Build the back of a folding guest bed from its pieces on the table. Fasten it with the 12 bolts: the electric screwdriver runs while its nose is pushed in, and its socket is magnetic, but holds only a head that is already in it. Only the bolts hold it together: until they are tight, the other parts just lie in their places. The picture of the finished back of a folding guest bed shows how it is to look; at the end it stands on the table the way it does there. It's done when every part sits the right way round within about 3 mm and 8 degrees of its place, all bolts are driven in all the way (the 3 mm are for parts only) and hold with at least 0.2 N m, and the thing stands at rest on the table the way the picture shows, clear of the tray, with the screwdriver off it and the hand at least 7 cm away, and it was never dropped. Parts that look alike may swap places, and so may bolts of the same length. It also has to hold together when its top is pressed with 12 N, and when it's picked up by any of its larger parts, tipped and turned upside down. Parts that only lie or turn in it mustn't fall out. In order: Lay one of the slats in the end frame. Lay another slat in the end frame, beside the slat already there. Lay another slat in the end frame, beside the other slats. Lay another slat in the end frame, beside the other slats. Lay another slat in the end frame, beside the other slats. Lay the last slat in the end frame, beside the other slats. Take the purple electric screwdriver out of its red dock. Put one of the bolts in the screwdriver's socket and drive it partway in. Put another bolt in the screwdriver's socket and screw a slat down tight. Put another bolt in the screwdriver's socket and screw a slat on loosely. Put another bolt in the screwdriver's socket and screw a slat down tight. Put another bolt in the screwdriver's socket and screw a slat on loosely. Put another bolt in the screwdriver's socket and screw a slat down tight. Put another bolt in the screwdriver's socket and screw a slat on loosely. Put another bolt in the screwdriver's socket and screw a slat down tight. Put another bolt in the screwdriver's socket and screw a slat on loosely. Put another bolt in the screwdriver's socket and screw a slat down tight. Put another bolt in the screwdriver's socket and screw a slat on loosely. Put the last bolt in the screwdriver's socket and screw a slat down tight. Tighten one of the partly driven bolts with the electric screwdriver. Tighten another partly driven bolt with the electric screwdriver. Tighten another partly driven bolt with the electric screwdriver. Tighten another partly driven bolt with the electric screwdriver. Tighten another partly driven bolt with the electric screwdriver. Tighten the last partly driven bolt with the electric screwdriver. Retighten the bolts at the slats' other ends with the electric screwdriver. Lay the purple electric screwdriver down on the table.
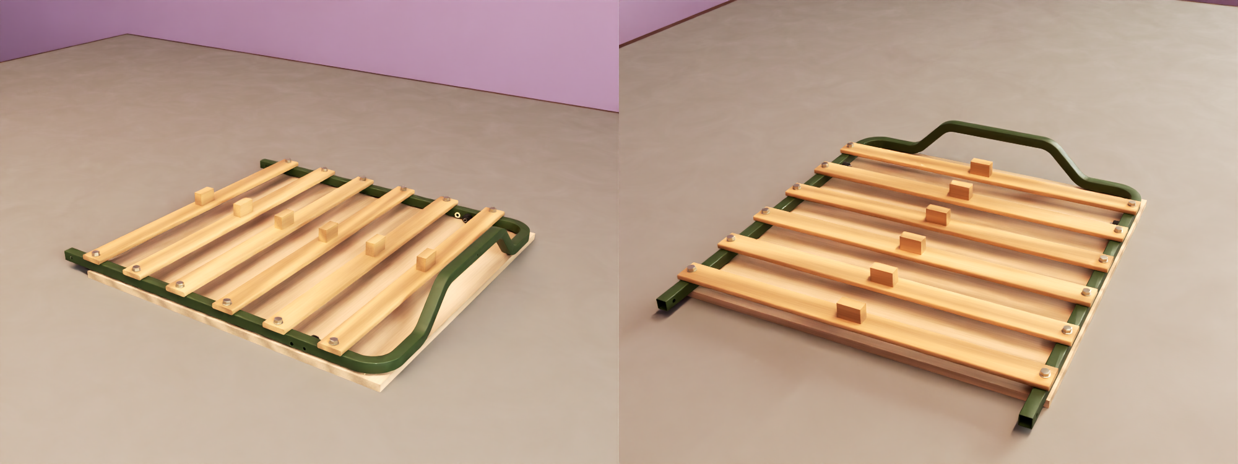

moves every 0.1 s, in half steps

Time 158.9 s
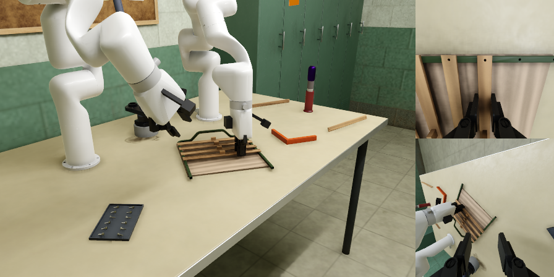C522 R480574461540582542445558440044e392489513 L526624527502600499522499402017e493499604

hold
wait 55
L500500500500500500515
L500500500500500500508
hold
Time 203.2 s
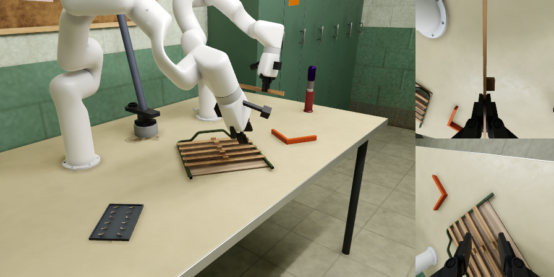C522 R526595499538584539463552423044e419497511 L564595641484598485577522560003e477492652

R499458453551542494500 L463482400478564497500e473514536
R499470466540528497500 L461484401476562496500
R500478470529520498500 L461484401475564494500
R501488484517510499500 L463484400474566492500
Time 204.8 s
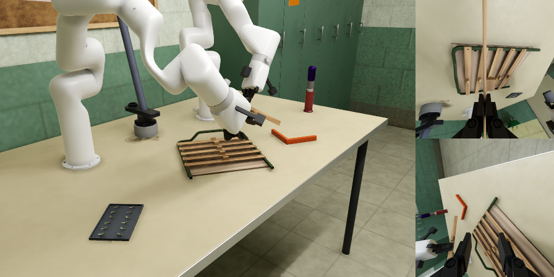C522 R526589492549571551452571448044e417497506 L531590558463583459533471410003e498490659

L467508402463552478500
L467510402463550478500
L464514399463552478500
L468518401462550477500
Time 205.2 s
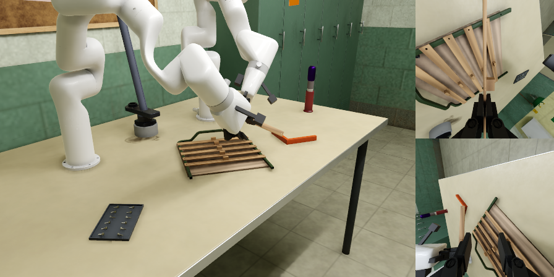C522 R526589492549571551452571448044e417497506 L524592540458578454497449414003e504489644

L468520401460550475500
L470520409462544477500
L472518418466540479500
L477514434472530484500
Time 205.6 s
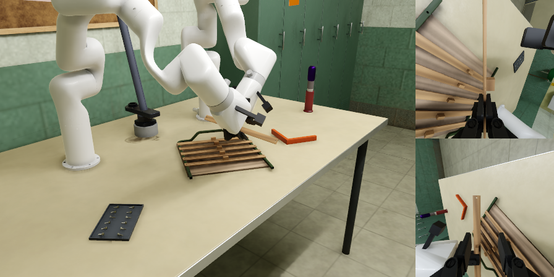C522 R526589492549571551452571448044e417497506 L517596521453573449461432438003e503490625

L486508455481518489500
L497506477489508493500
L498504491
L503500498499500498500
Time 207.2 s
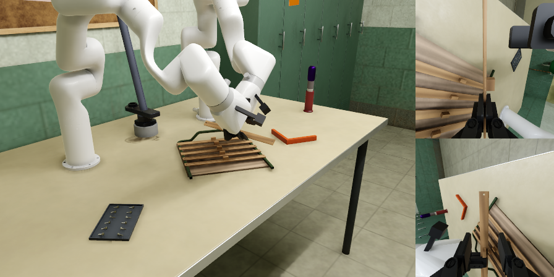C522 R527589492549571551452571448044e417497506 L515597515453570447452429448003e503492620

R511516517e513506507
R516522521
R518526519
R518524517
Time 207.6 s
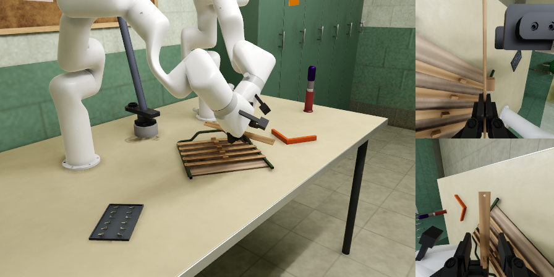C522 R529593495549571551452571448044e420498507 L515597515453570447452429448003e503492620

R514516515
R510510510
R505506504499502498500
hold
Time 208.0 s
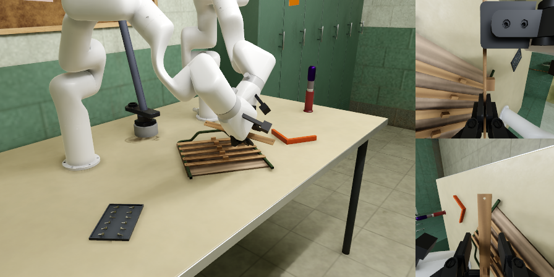C522 R532596497549571551452571448044e422500507 L515597515453570447452429448003e503492620

hold
R500500500500500500460
R500500500500500500460
R500500500500500500460
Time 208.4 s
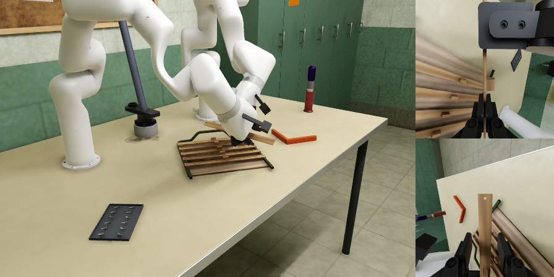C522 R532596497549570551452571448042e422499507 L515597515453570447452429448003e503492620

R500500500500500500462
hold
hold
hold
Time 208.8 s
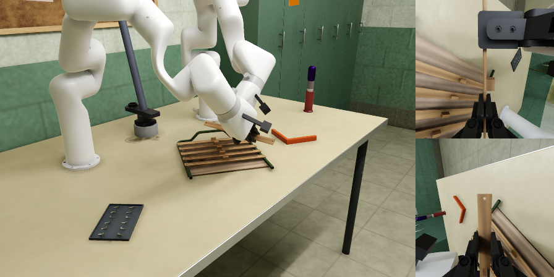C522 R532596497550570551452571448018e422499507 L515597515453570447452429448003e503492620

hold
R500498500
hold
hold
hold
hold
R500500500
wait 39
L500500500500500500520
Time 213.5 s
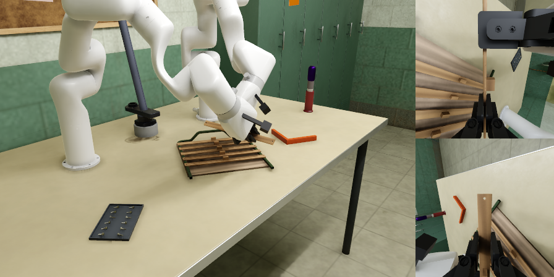C522 R532596497550571551452571448018e422499507 L515597515453570447452429448003e503492620

hold
hold
hold
L500500500
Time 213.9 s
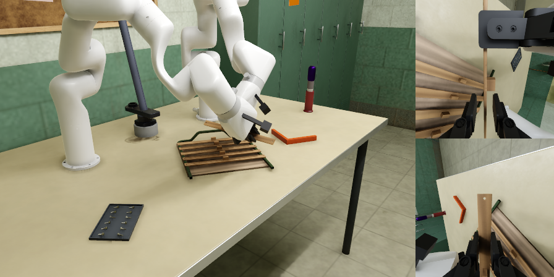C522 R532596497550570551452571448018e422499507 L515597515453570447452429448025e503492620

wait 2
L501496502
L504492505
L513482513
L521474524
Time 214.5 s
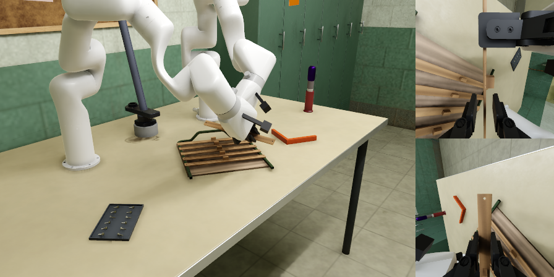C522 R532596497550570551452571448018e422499507 L516596516453571447452429448026e503491622

L535460539
L541456557503500500536
R498502501496496501500 L550452568503498500500
R500506503488492501500 L553454575504498502500
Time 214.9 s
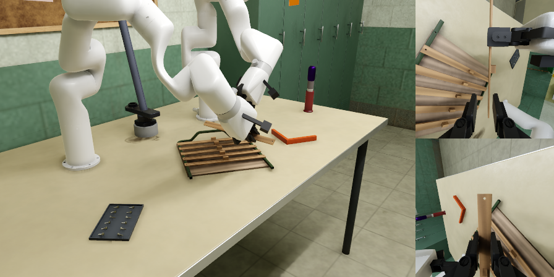C522 R532597497549571551453570447018e422499507 L525586527453571447452430447026e504489635

R501512507476482501500 L557456580504498502500
R500518510464472503500 L558458581506498501500e500502571
R500526513452460507500 L561458585507498499500
R499530516445452510500 L560460587507498499500
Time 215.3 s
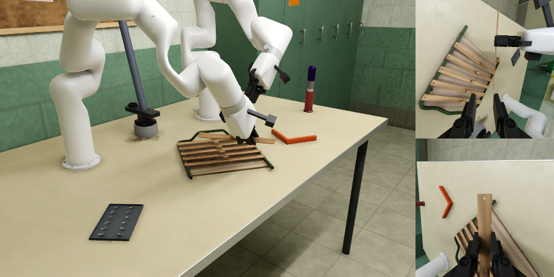C522 R532600499538583540464553423018e424500510 L537577544455573448454431444032e504489650

R498530517444448513500 L559466583506498498500
R498530517447444516500 L562468583508498497500
R497530515452444520500 L558472581509500498500
R495534516457444523500 L561472585510498497500
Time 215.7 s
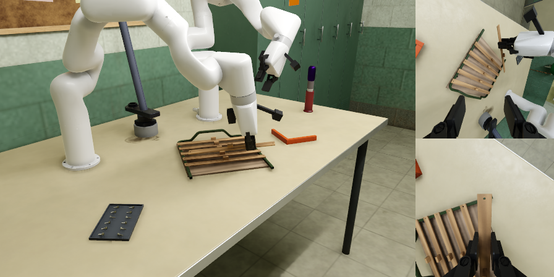C522 R531607503516597517496518402018e430503516 L550571562457576451454435440062e501490659

R497538512468454520500 L562476586510498497500
R498542507477468516500 L563476585511500494500
R498546504487480510500 L566478588511498494500
R501544507494490505500 L563480585511498494500
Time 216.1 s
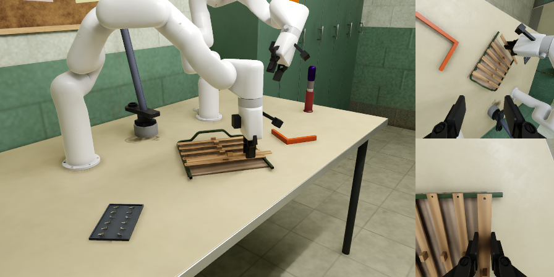C522 R530616505501600501521501402018e436508519 L563566580461580455452441435062e499491661

R499536498 L564486589512498493500
R500524500 L563486588514498492500
R503510500 L564488589514498492500e511498489
L568488591515498491500
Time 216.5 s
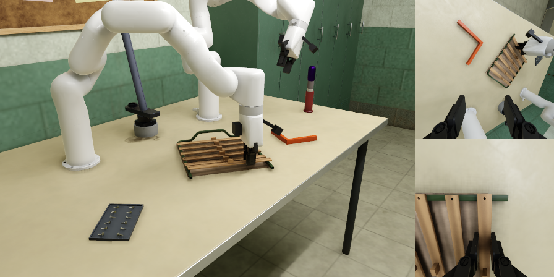C522 R530621505500600500522500403018e439510519 L577563598467586461451449429062e500490660

R500500500 L568492591515498491500
L565492587514498489500
L568496591516498488500
L567500590517498487500
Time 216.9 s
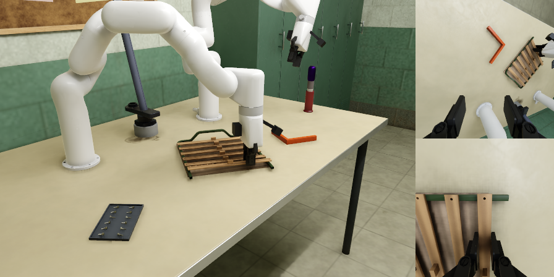C522 R530621505501600500522500403018e439510519 L591561618475592470449461424062e504489654

L563506588517498487500
L562508593517498487500
L561510592517498487500
L563508591519498485500
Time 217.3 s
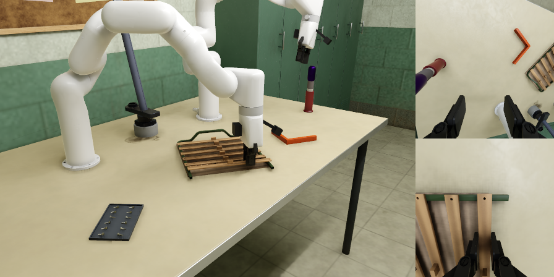C522 R530621505501600500522500403018e439510519 L603562634483596480447473420062e509489646

L566510591519498482500
L562516583519498482500
L554526577516498485500
L549534566515500486500
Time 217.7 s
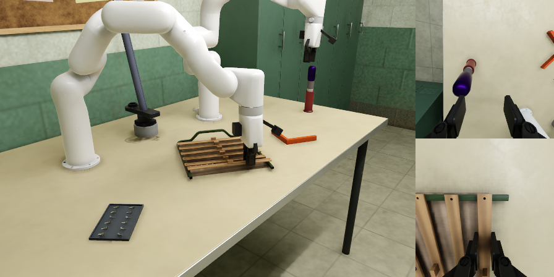C522 R530621505501600500522500403018e439510519 L618566655496600493446492416062e517491638

L536550546511500489500e531512468
L521560524
L511568507503500498500
L504566502
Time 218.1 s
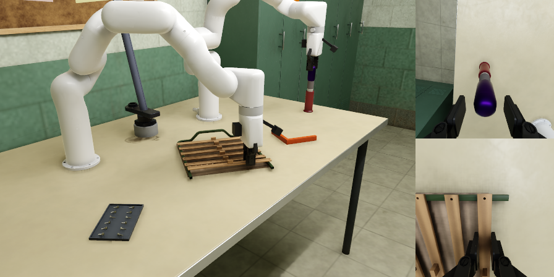C522 R530621505501600500522500403018e439510519 L623577662500600499446499416062e524494631

L501552494
L499534496
L500516497
hold
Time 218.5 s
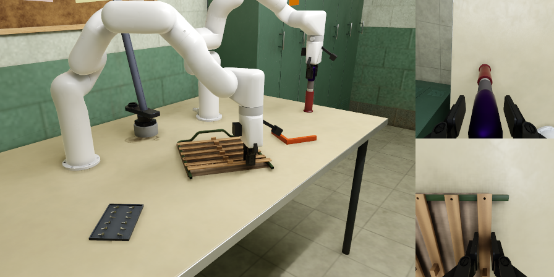C522 R530621505501600500522500403018e439510519 L623585661500600499446499416062e526495630

hold
hold
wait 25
L500500500500500500486
L500502500
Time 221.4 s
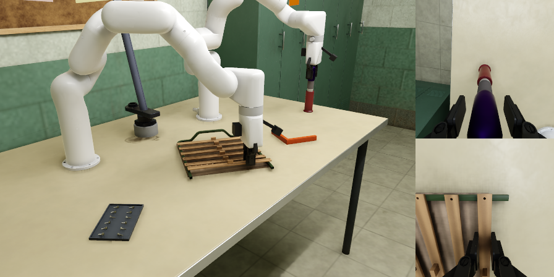C522 R530621505501600500522500403018e439510519 L623585661501600499446499416061e526495630

L500504500
L499506498
L499508498
L500508500
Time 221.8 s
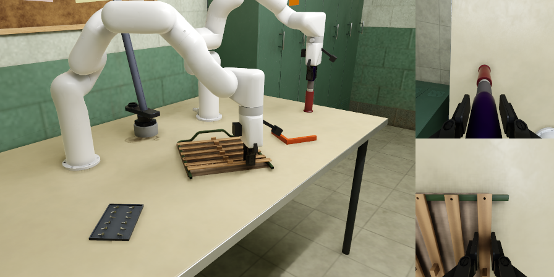C522 R530621505501600500522500403018e439510519 L623587661500600499445499416048e526495630

L500508500
L501506502
L500506500
L500506500
L500506500
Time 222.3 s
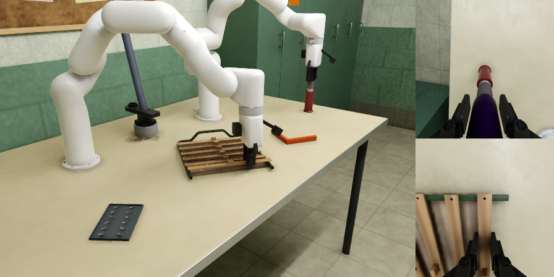C522 R530621505501600500522500403018e439510519 L623588661501600499446500416048e526495629

L500500500
hold
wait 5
L500500500500500500460
R500504500 L500500500500500500460
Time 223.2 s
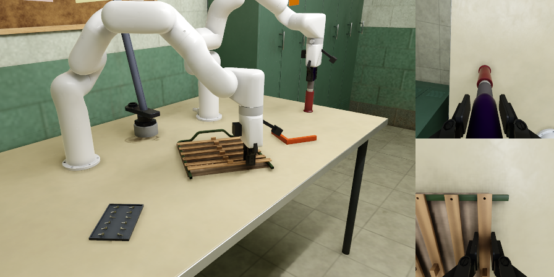C522 R530621505501600500522500403018e439510519 L623588661501600499446499416044e527495629

R500506500 L500500500500500500460
R499510498499500498500 L500500500500500500460
R499508498
hold
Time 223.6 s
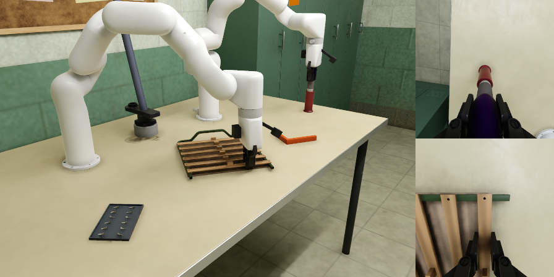C522 R530623505501600500522499403018e439511519 L623588661501600499446499416036e527495629

R500504500
hold
R500502500
hold
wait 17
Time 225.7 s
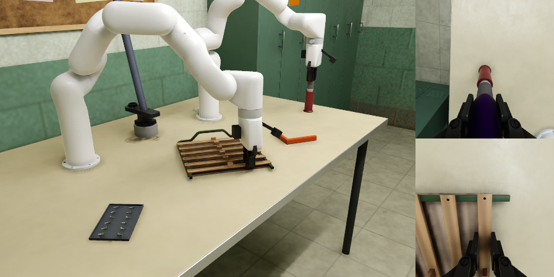C522 R530623505502600500522499403018e439511519 L623588661501600499446499416036e527495629

hold
hold
hold
hold
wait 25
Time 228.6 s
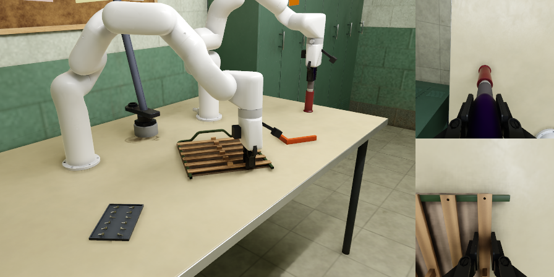C522 R530624505502600500522499403018e439511519 L623588661501600499446499416036e527495629

hold
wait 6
R500502500500500500514
R500502500500500500508 L500494500
L500484500
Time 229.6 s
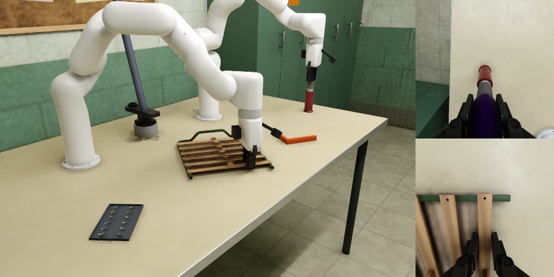C522 R530624505501600500522499403028e439511519 L623587661501600499446499416036e526495629

R500498500 L500468500
L503450500
R500488500 L503436500
R498480501 L502426499
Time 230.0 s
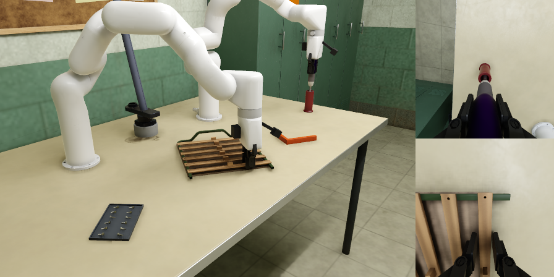C522 R530623505501600500522499403026e439511519 L624579661501600499445499416036e524493632

R497466500500500500500 L500424500
R493462498 L501428502
R480460488500502503500 L501430502
R462468474501506504483 L500434500
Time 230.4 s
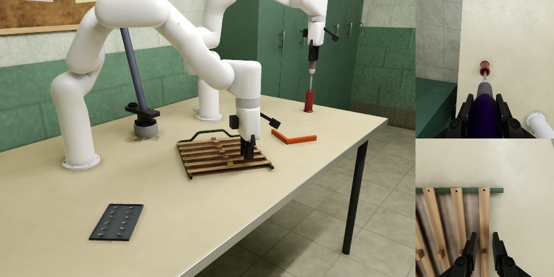C522 R527614503501600500521499402026e435507519 L624562661501600499446499416036e520492635

R441484457501508507500 L500460500
R426492446501508507500 L501490502
R417498443499510508500 L500532500
R415502442499510508500 L502554499
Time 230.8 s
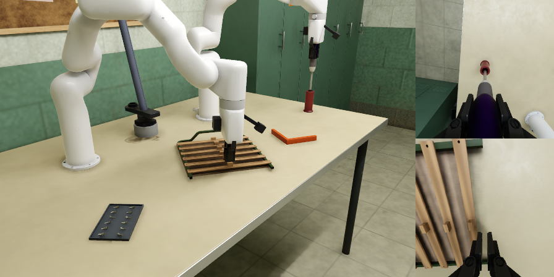C522 R513613494496600500516500401008e427501517 L624561661501600499446499416036e521492635

R412504442499510508500 L500558500
R409504441499510508500 L500542500
R406504441500510510500 L501522502
R409502439499510508500
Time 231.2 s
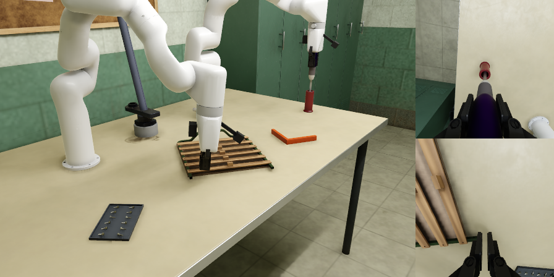C522 R492614480490599500508501400008e418496515 L624571661500600499446499416036e522493634

R408500437499512508500
R409502441499512508500
R409504439499510508500
R408506437497510510500
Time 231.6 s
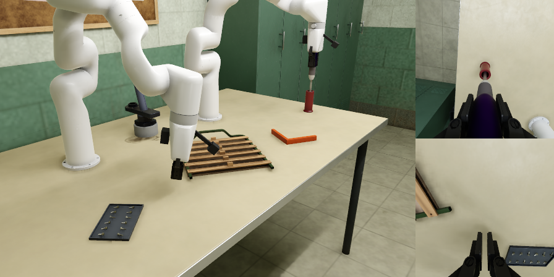C522 R472614467484599500499500400008e410493513 L624571661500600499446499416036e522493634

R411502437497510510500
R409502439497510510500
R411502437499510508500
R416506444499510508500
